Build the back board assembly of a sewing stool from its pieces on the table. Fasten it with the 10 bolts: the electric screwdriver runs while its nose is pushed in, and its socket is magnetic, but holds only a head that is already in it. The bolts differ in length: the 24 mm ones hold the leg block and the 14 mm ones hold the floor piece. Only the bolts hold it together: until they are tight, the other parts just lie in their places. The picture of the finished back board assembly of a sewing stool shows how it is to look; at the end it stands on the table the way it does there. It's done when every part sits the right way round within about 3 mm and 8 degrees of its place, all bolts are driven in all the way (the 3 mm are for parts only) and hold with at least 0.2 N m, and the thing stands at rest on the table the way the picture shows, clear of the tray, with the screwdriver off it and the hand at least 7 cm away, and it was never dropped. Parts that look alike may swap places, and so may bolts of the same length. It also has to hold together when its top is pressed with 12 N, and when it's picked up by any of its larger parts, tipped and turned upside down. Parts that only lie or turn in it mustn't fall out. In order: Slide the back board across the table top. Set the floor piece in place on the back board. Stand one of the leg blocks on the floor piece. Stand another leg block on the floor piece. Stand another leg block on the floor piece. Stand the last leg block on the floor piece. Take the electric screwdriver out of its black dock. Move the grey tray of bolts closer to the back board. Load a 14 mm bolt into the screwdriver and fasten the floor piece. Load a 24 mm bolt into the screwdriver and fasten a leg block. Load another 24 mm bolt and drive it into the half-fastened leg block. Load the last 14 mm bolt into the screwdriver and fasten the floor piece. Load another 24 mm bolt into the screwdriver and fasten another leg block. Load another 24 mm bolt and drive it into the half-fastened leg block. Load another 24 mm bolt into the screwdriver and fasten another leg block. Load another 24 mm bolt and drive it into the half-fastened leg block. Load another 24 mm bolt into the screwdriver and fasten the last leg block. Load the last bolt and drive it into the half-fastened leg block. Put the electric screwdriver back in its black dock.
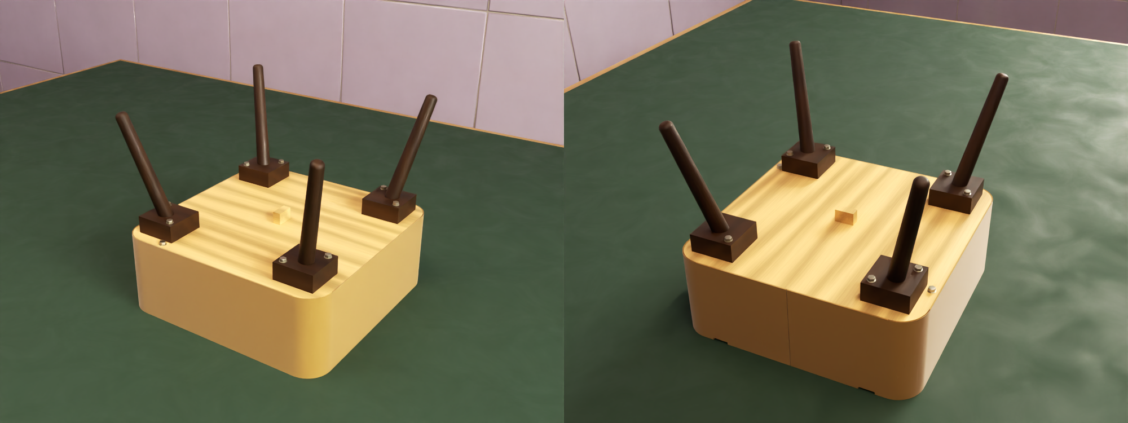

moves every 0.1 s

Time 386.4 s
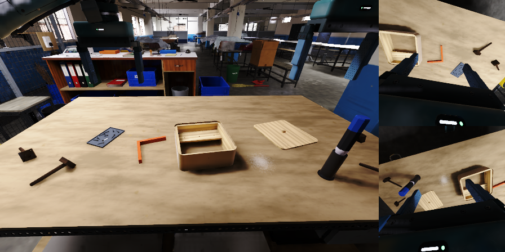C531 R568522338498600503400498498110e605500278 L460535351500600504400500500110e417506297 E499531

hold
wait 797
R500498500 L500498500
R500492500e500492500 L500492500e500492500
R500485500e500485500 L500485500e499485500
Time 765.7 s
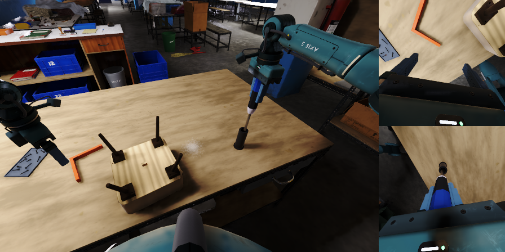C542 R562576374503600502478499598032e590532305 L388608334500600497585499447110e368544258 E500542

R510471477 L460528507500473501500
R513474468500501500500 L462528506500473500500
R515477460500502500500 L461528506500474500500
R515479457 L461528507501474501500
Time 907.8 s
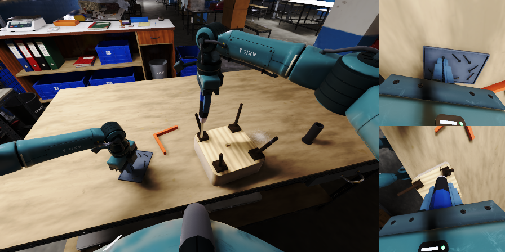C543 R516582364502600502487498599032e568531311 L436650333503600499527500596002e388564289 E502543

hold
hold
hold
R500507500
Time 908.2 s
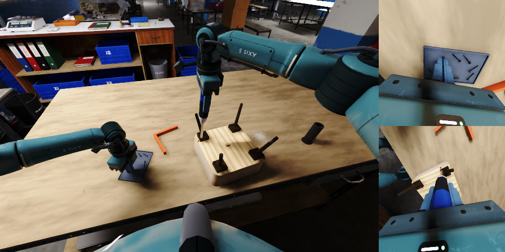C543 R516582364502600502487498599032e568532311 L436650333503600499527500596002e388564288 E502543

hold
hold
hold
hold
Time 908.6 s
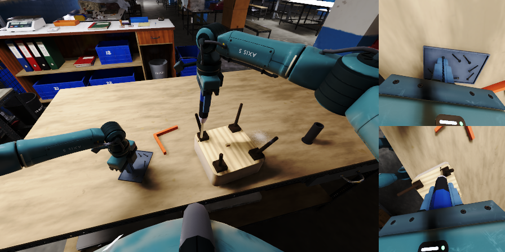C543 R516583364502600502487498599032e568532311 L436650333503600499527500596002e388564289 E502543

hold
hold
hold
hold
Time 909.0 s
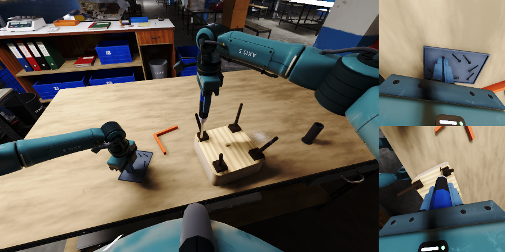C543 R516583364502600502487498599032e568532311 L436650333503600499527500596002e388564288 E502543

R500507500
hold
hold
hold
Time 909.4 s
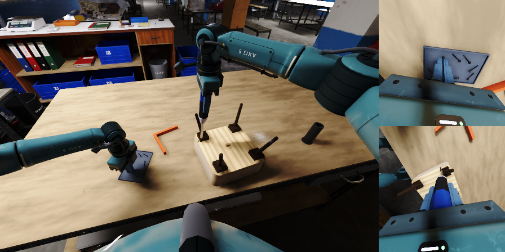C543 R516583364502600502487498599032e568532311 L436650333503600499527500596002e388564289 E502543

hold
hold
hold
hold
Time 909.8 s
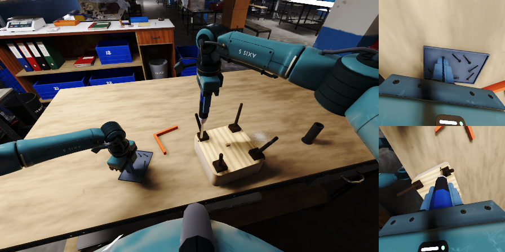C543 R516583364502600502487498599032e568532311 L436650333503600499527500596002e388564288 E502543

hold
R500506500
R500507500
hold
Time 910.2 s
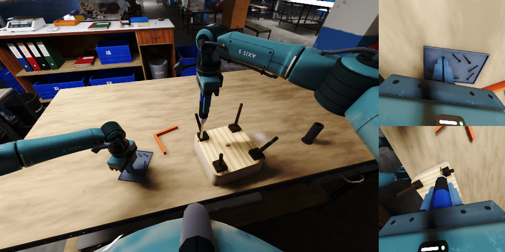C543 R515583364502600503486498599032e568532311 L436650333503600499527500596002e388564289 E502543

hold
hold
R500506500
hold
hold
R500507500
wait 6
Re501512501
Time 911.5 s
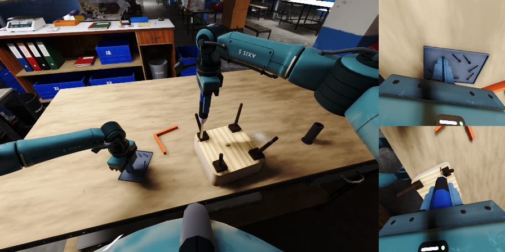C543 R516583364502600502487498599032e568532311 L436650333503600499527500596002e388564289 E502543

hold
hold
hold
hold
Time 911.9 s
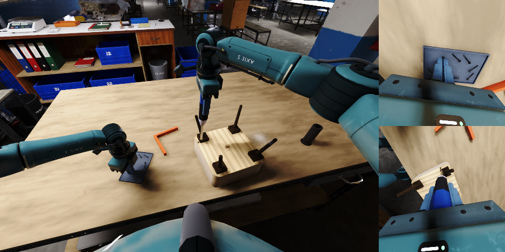C543 R516585364502600502487498599032e568536311 L436652333504600500527500596002e389565289 E502543

hold
hold
hold
hold
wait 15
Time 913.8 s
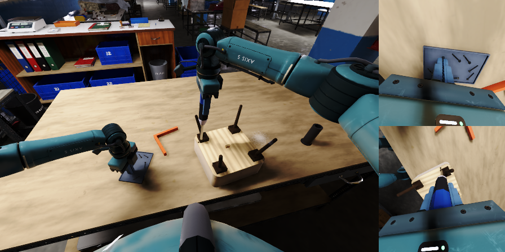C543 R516585364502600502487498599032e568536311 L436652333504600499527500596002e389565289 E502543

hold
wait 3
R500506500
R500504500499496500500 L500498500
R500499500499493500500 L500493500
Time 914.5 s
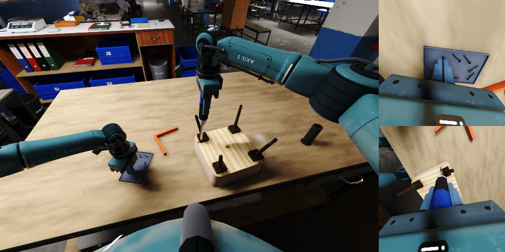C543 R515585364502600502485498599032e568536311 L436651332503600499527500596002e389565288 E502543

R500482500500495500500 L501485501500501499500
R499465498 L502479501500502499500
R492467486499500505500 L505477500501507497500
R484485471497502510500 L509480499503514494500
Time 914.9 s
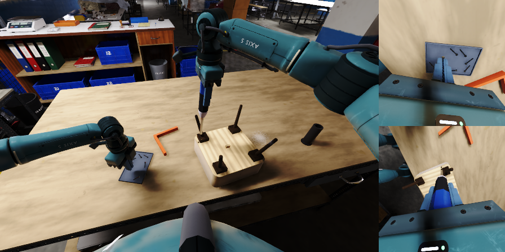C543 R514574361499600502481498598032e569531310 L437643333506600500531498595002e387562288 E502543

R480500462496503513500 L513486498504522491500
R477505459496503514500 L517491498505528489500
R478506460496503513500 L518494497508531488500
R481505465496502512500 L519495497510532488500
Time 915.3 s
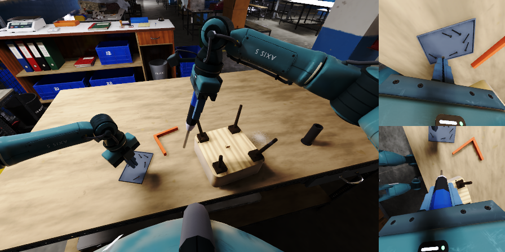C543 R504576344480598497485500599032e578537309 L443640334522598503564483575002e384560284 E502543

R486503475497501509500 L519495498511532489500
R491501485498501506500 L519495498513532489500
R496500493 L519495497515532489500
R499499497 L519494497516531489500e495499493
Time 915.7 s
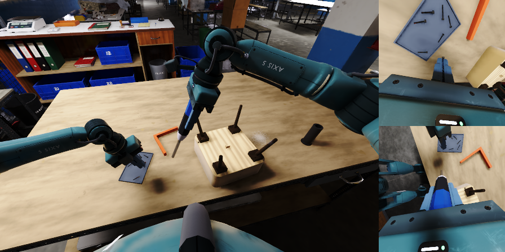C543 R500578337471595494487502599032e582541308 L452638337540592506586460532002e381561281 E502543

L519493497518530489500
L519493498519529490500
L519493497521528491500
L519493497523527491500
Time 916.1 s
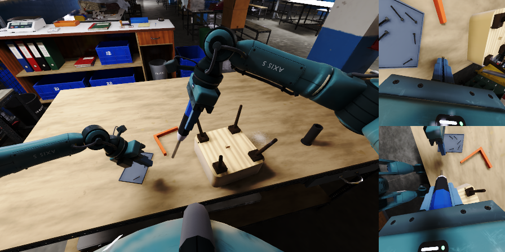C543 R500578337471595494487502599032e582541308 L463635339557582510582446479002e380562278 E502543

L518493497524526491500
L518493497525525491500
L518493497526523492500
L518492497528522492500
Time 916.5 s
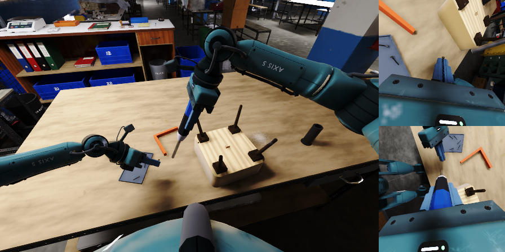C543 R500578337471595494487502599032e582541308 L474629341571569515558454433002e379566275 E502543

L518492498529521492500
L517493498529520492500
L516493498528517493500
L513494498525513495500
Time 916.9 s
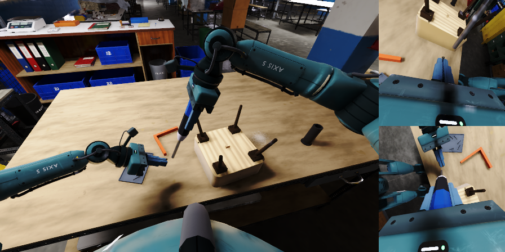C543 R500578337471595494487502599032e582541308 L485622340583553518531484406002e381573271 E502543

L510495498519509496500
L506497499512506497500
L503499500
hold
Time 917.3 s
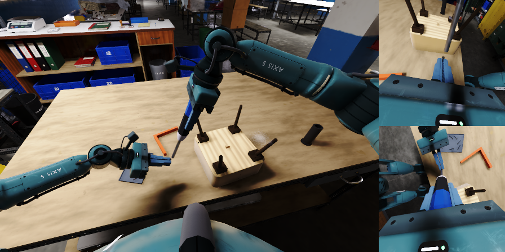C543 R500578337471595494487502599032e582541308 L488619340587545520521501402002e382577269 E502543

hold
hold
hold
R500499500
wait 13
L500500500501500500500
hold
hold
hold
L501499499
